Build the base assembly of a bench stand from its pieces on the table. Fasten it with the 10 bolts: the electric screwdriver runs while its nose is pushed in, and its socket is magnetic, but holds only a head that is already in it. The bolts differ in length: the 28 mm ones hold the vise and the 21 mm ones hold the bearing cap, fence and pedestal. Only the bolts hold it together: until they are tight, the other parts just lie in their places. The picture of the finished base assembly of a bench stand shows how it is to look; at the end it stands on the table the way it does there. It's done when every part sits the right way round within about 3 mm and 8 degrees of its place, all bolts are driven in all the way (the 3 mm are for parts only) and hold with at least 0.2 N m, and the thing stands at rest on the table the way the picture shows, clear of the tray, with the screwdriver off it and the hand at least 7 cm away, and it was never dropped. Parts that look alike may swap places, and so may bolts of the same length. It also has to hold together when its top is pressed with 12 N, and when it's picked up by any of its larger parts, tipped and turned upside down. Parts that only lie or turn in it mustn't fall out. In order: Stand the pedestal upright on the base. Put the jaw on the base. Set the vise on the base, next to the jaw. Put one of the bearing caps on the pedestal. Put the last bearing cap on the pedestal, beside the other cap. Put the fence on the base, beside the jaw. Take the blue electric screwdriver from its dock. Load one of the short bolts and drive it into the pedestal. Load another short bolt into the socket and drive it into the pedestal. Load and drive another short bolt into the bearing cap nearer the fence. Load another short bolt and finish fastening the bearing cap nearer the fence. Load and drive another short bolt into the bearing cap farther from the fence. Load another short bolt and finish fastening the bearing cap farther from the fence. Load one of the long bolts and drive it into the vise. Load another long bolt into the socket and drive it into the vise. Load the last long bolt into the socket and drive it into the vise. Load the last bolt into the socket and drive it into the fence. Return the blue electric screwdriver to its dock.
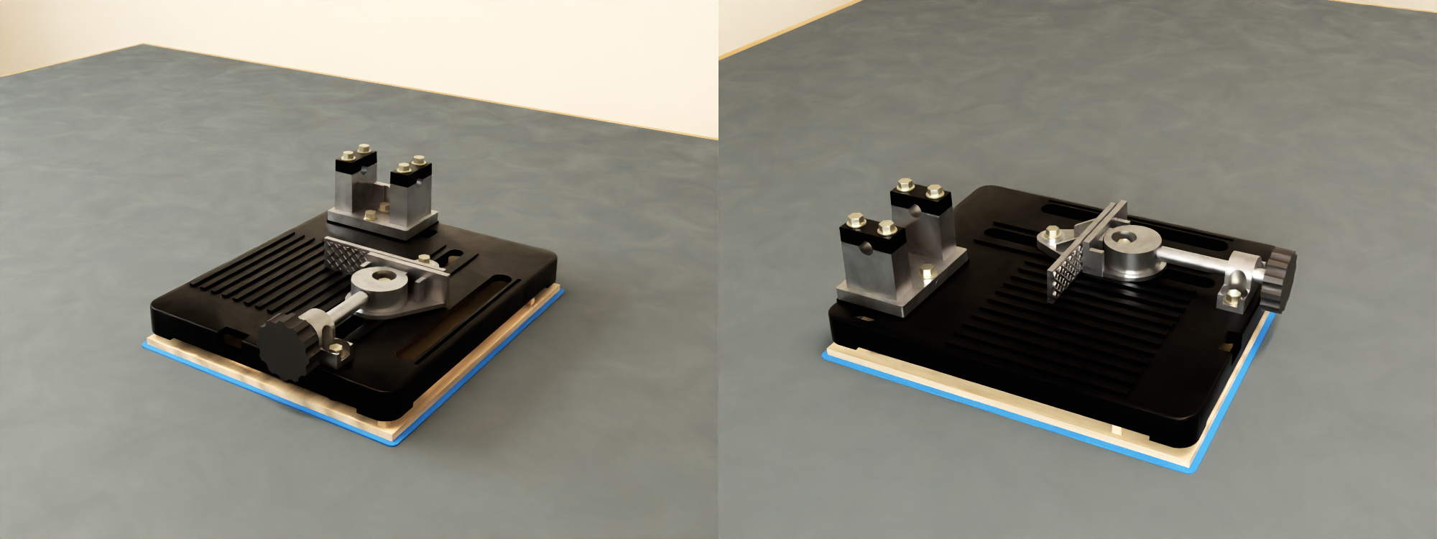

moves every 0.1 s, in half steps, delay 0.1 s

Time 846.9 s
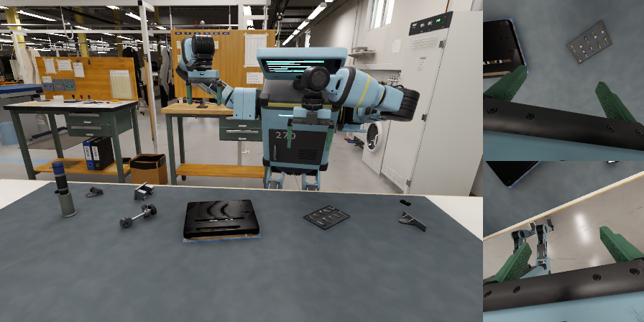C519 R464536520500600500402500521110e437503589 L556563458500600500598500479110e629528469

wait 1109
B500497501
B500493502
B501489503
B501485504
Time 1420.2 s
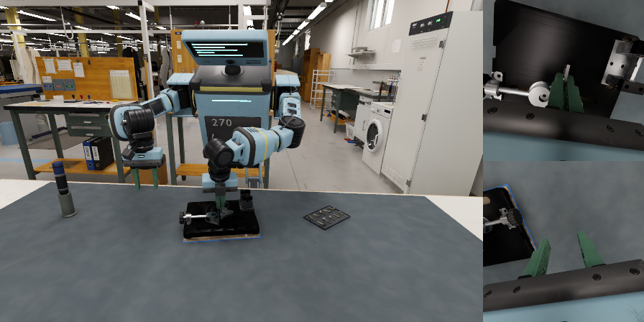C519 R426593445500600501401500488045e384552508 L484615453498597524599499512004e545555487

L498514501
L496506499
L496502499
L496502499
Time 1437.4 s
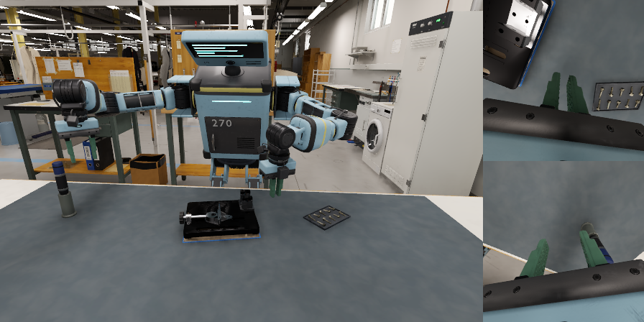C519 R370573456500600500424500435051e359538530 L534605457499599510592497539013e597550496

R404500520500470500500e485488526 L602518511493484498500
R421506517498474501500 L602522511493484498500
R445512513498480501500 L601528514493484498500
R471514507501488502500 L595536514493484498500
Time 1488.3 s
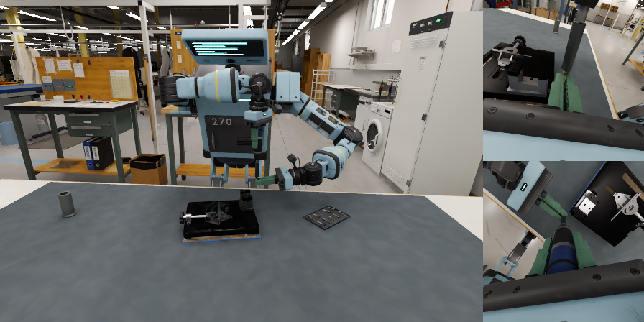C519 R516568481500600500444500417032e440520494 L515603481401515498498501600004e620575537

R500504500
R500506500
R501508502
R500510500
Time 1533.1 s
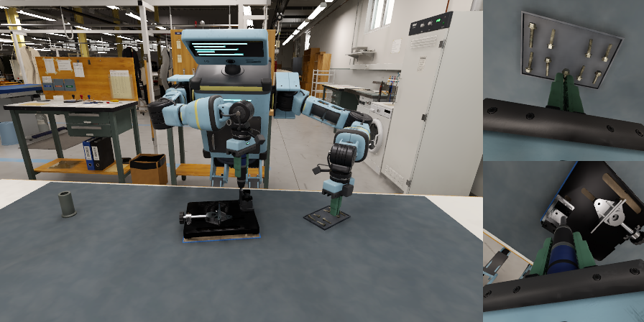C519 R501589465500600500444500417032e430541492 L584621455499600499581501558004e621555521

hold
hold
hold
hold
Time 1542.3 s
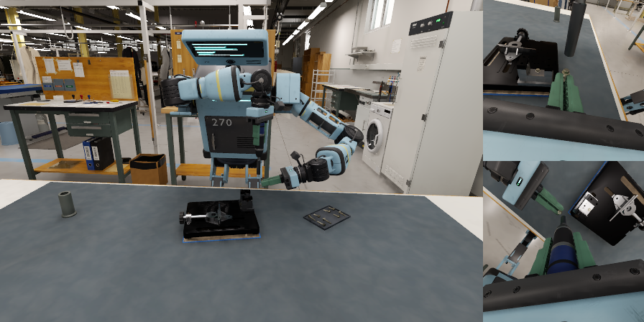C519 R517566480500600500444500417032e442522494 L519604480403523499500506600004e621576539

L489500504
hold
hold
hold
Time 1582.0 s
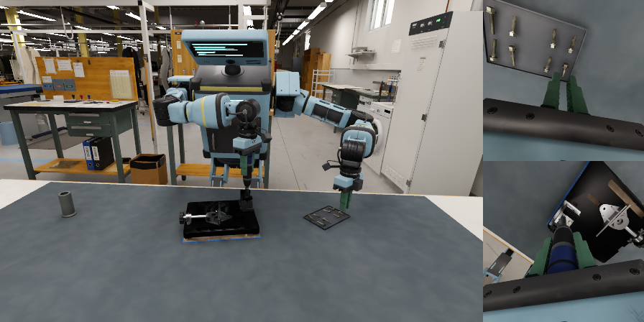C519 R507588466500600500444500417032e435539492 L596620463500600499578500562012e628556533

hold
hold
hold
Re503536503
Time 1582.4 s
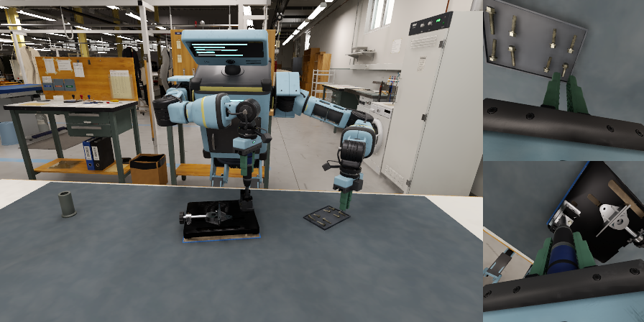C519 R507588465500600500444500417032e435539492 L596620463500600499578500562012e628556533

hold
hold
hold
hold
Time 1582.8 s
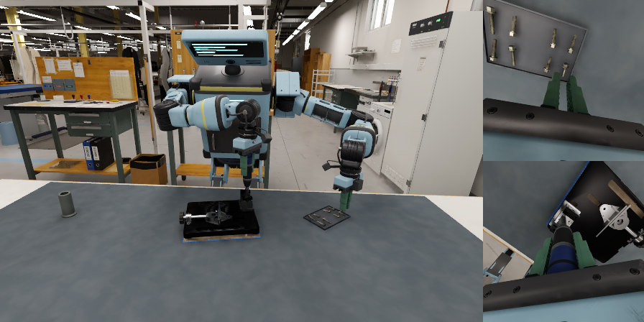C519 R507588465500600500444500417032e435543493 L596620463500600499578500562012e628556533

hold
L500508500
L500520500
R500510500 L499528498
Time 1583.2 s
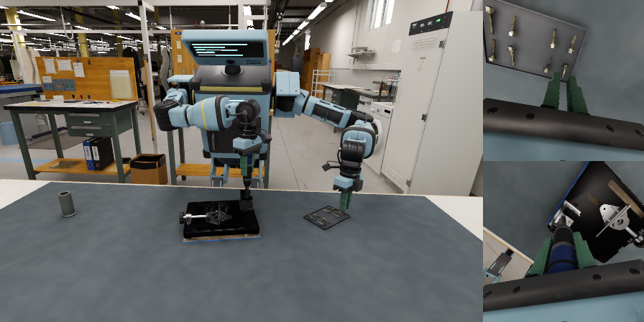C519 R507588465500600500444500417032e435543493 L596622463500600499578500562012e628556533

L499524498
L499516498
L497508497
R500510500 L494504496
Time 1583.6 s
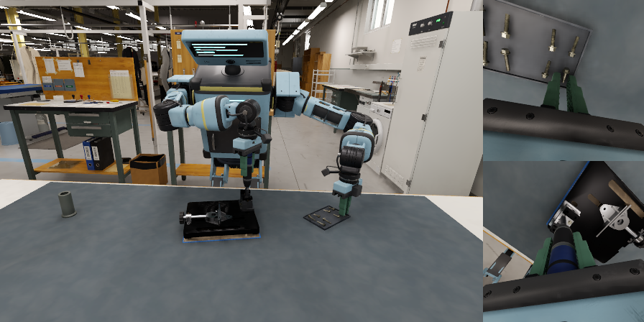C519 R507588465500600500444500417032e435543493 L596626463500600499578500562012e627558532

L494502494
L496502495
L497504499
R500510500 L500506500
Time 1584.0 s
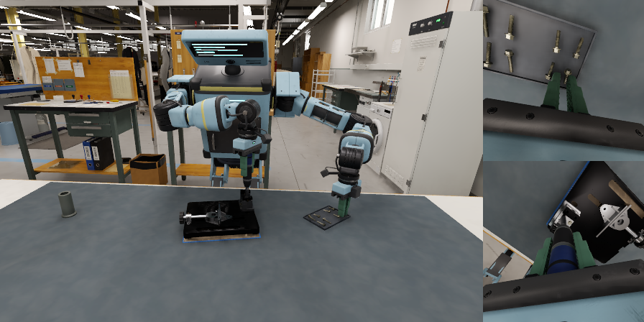C519 R507588465500600500444500417032e435543493 L594626462500600499578500562012e626559531

L500508500
hold
hold
hold
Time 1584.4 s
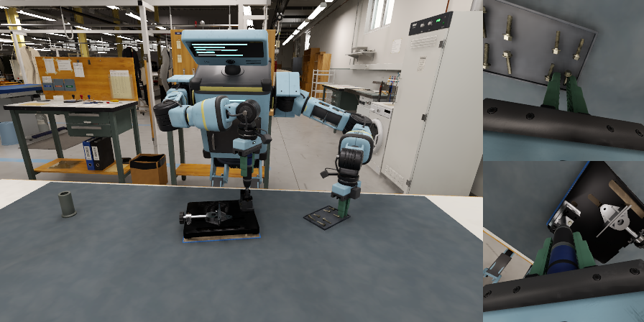C519 R507589466500600500444500417032e435543493 L594627462500600499578500562012e626560531

R500510500
hold
Le496512501
R500510500
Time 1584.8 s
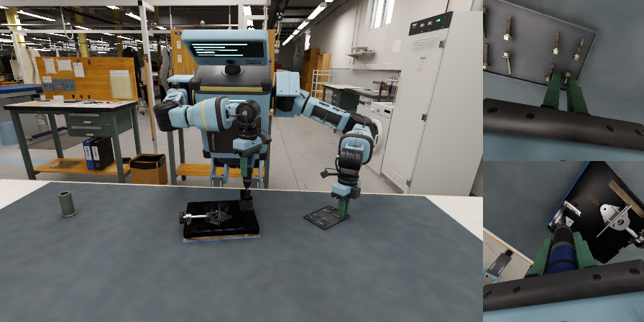C519 R507589466500600500444500417032e435543493 L594627462500600499578500562012e626560531

hold
hold
L500502500
hold
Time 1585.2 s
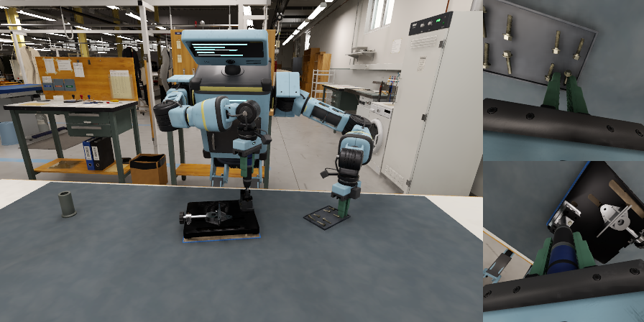C519 R507589466500600500444500417032e435543493 L594627462500600499578500562012e626561532

R500510500 L500504500
L500506500
L500500500
hold
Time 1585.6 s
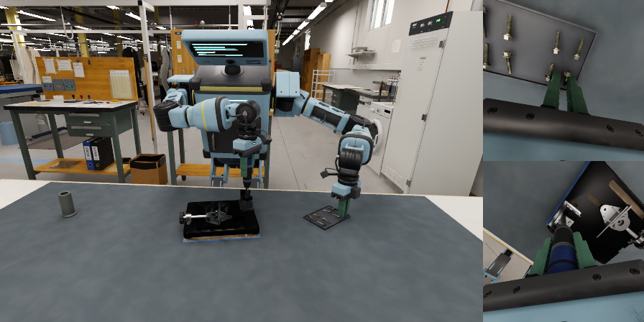C519 R507589466500600500445500417032e435543493 L594627462500600499578500562012e626561532

hold
hold
hold
hold
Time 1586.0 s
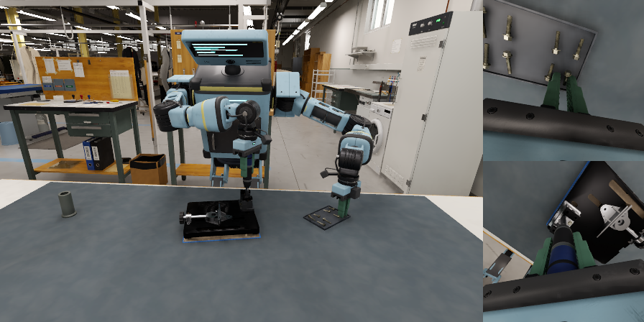C519 R507589466500600500444500417032e435543493 L594627462500600499578500562012e626561532

R500510500
hold
hold
hold
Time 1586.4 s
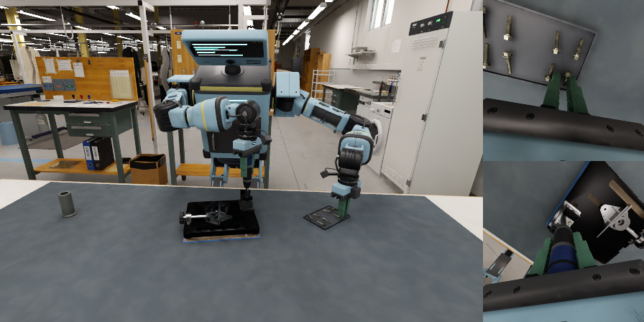C519 R507589466500600500444500417032e435543493 L594627462500600499578500562012e626561532

L499502498500500500488
hold
hold
hold
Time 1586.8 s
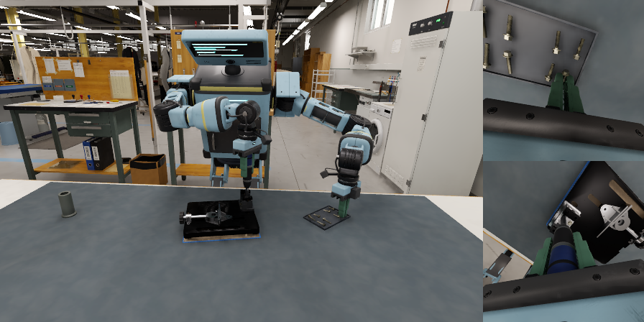C519 R507589466500600500444500417032e435543493 L594627462500600499578500562004e625561532

L500498500
R500510500 L500488500
L502476499
L502472499
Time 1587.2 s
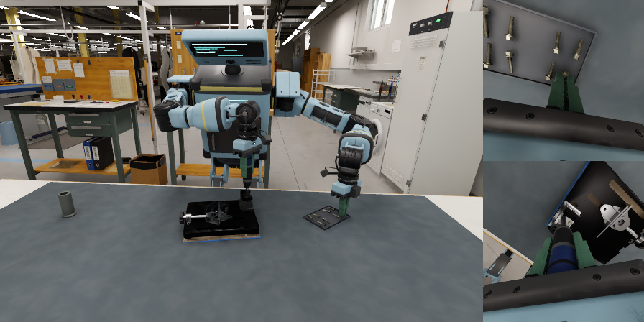C519 R507589465500600500444500417032e435543493 L594626462500600499578500562004e626561532

L502474499
L500484500
hold
hold
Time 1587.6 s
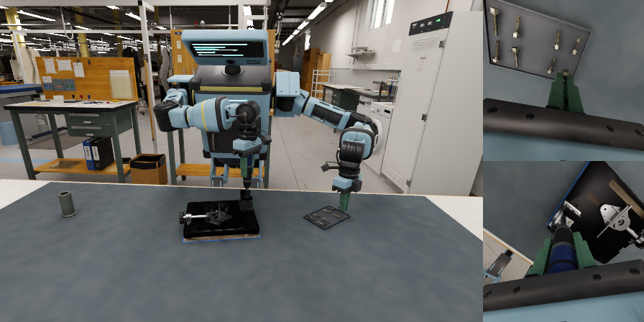C519 R507589466500600500444500417032e435543493 L594621462500600499578500562004e626559532

hold
hold
hold
hold
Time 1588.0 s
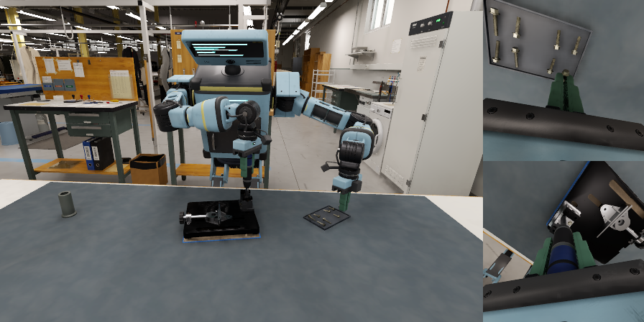C519 R507589465500600500444500417032e435543493 L594621462500600499578500562004e626559532

hold
hold
hold
hold
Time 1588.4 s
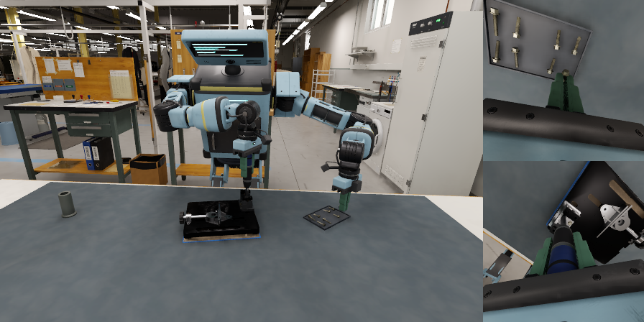C519 R507589465500600500444500417032e435543493 L594621462500600499578500562004e626559532

hold
hold
hold
hold
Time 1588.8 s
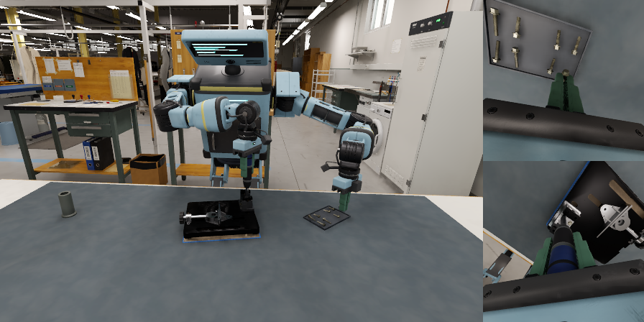C519 R507589465500600500444500417032e435543493 L594621462500600499578500562004e626559532

hold
hold
hold
hold
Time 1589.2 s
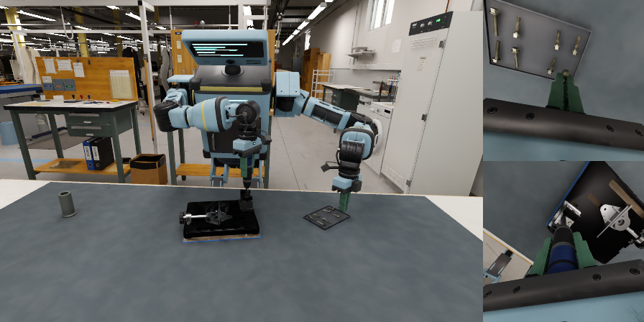C519 R507589465500600500444500417032e435543493 L594621462500600499578500562004e626559532

hold
hold
hold
hold
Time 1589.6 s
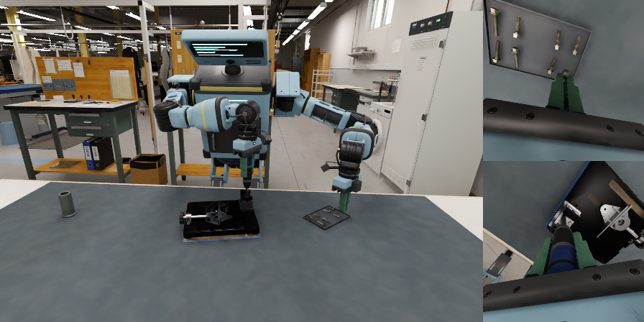C519 R507589465500600500444500417032e435543493 L594621462500600499578500562004e626559532

hold
hold
hold
hold
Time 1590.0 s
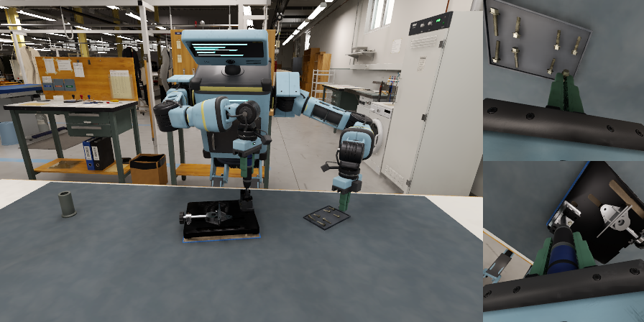C519 R507589465500600500444500417032e435543493 L594621462500600499578500562004e626559532

hold
hold
hold
hold
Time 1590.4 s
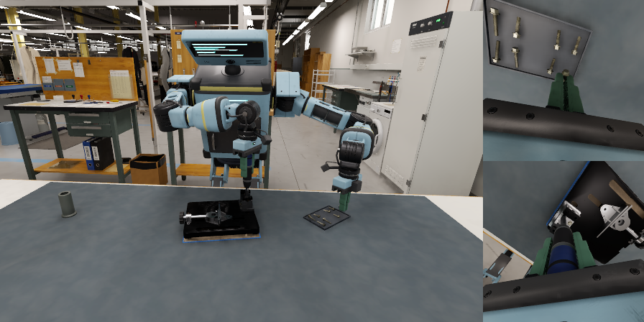C519 R507589465500600500444500417032e435543493 L594621462500600499578500562004e626559532

hold
hold
hold
hold
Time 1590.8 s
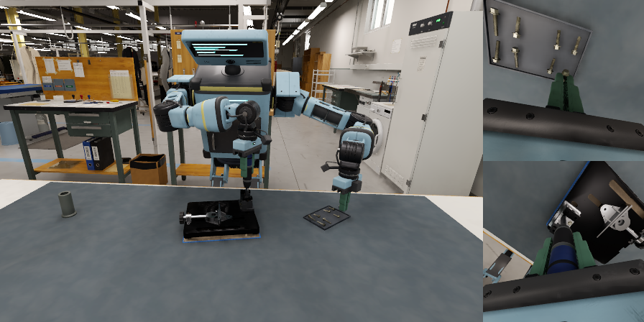C519 R507589465500600500444500417032e435543493 L594621462500600499578500562004e626559532

hold
hold
L499500498
R500502500 L490488501500496506500
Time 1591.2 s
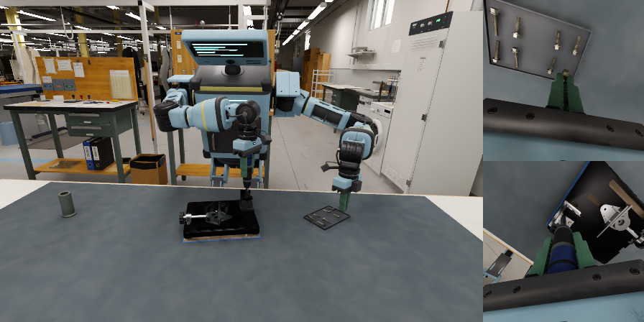C519 R507589465500600500444500417032e435543493 L594621462500600499578500562004e626559532

R500492500 L475472506501490516500
R500480500 L449462512502480533500
R500468500 L424458518504470547500
R501444502 L403462525509466554500
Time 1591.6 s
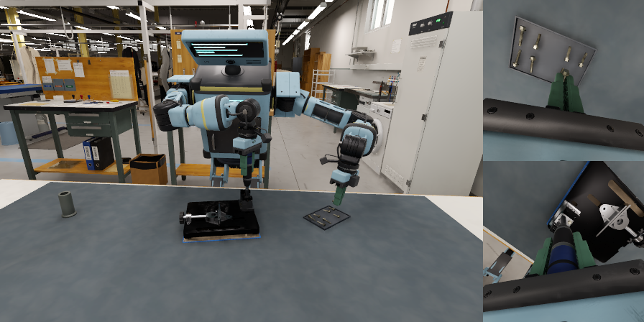C519 R507587465500600500444500417032e435543493 L586615464483599499570513570004e628557534

R501432504 L390470529512466557500
R511418513e508438499 L383476529515466560500
R524414530e515418501 L381478529519468561500
R539428550e523424507 L379480530523470560500
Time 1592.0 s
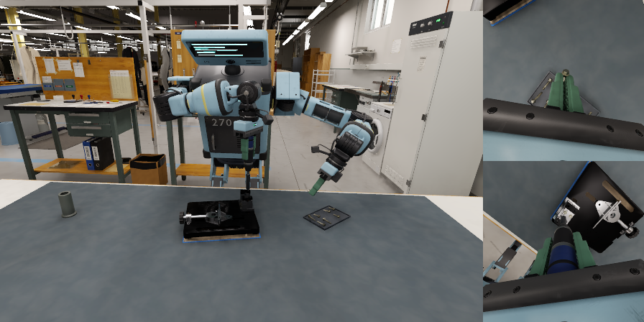C519 R508571467500600500444500417032e436534492 L563609470444583499541529587004e629558538

R546456565 L380484532525472559500
R538486553 L383484529528476560500
R523518533 L383492529530480560500
R511518513 L388490523531482557500
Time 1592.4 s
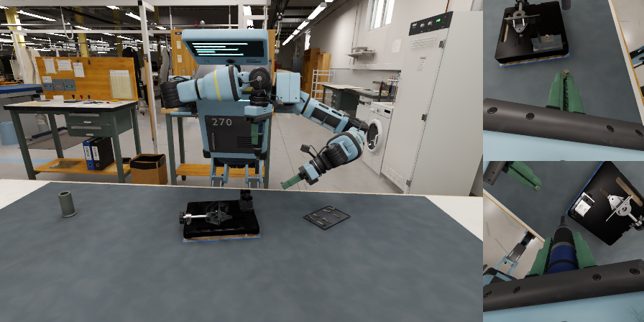C519 R516564479500600500444500417032e442524493 L537605476414552499512522597004e627566541

R504508505 L396490523530486554500
L419492517524492543500
L445496511517496528500
L470500505509498514500
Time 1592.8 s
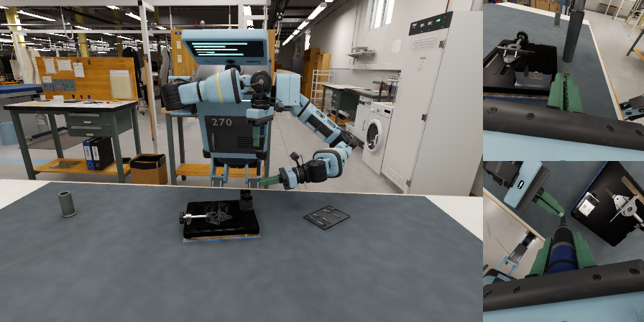C519 R517566480500600500444500417032e443525493 L518603480402519498499504600004e618582542

hold
hold
hold
L500500500500500500500
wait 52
R498500501
R492506502
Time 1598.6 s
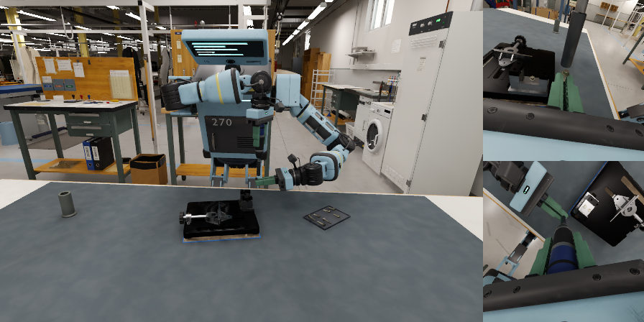C519 R517566480500600500444500417032e443525493 L515603481401516498498501600004e616585543

R491510505
R493510504
R497508503
R499506503
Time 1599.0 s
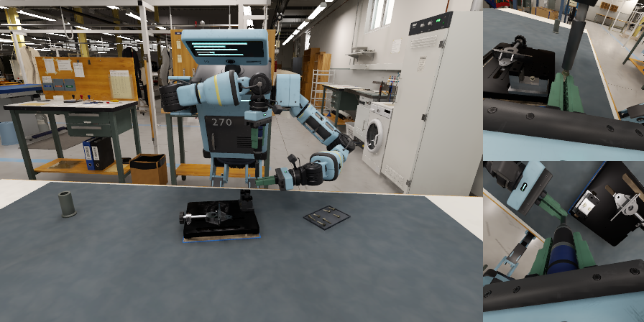C519 R516568481500600500444500417032e441527493 L515603481401516498498501600004e616585543

R500504500
R500504500
R500506500
R500510500
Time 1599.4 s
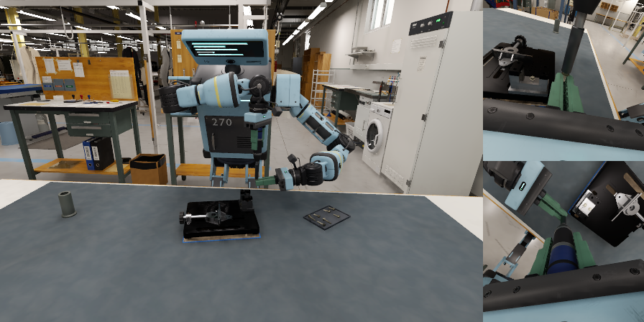C519 R516570481500600500444500417032e441528493 L515603481401516498498501600004e616585543

R500506500
R500504500
hold
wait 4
Re510552499
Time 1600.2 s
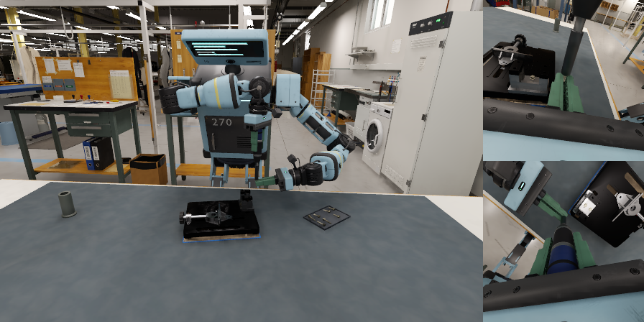C519 R516571481500600500444500417032e441528493 L515604481401516498498501600004e616585543

hold
hold
L500494500
hold
